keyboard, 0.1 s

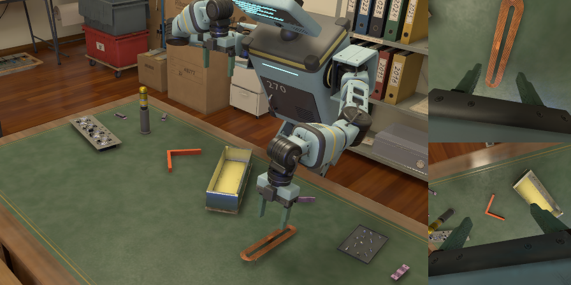R 26 566 1576, 0 100 0, 70 0 -71, 110. L 179 816 1046, -8 99 -8, 73 1 -69, 66. Base. Camera 918, 1 48 88, 100 -2 0

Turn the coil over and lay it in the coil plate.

L> a2 f10 s1 x4
